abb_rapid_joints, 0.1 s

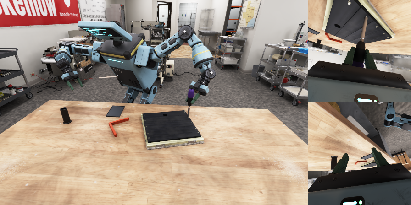R joints -40 117 62 121 -60 47 131, 438 -180 114, 0 62 -79, -100 0 0, 70. L joints 55 135 -94 100 35 55 49, 218 668 153, 75 -20 -63, 26 97 1, 29. Torso joints 338. Base. Camera 1051 961 594, -73 -49 -47, -56 83 1
T_ROB_R: MoveAbsJ [-39.6,116.7,61.8,121.1,-60.2,46.8,131.4], vmax, fine, tool0;
T_ROB_R: g_MoveTo 69.8;
T_ROB_L: MoveAbsJ [55.5,135.4,-94.2,100.1,35.3,55.2,48.6], vmax, fine, tool0;
T_ROB_L: g_MoveTo 29.3;
Set_torso [338.1];
Set_base [0.0,0.0,0.0];

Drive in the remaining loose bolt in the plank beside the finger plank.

T_ROB_R: MoveAbsJ [-39.4,116.7,61.9,121.1,-60.1,46.9,131.6], vmax, fine, tool0;
T_ROB_L: MoveAbsJ [53.1,135.0,-94.0,100.1,37.3,55.9,47.2], vmax, fine, tool0;
T_ROB_L: g_MoveTo 0.0;
Set_torso [337.1];
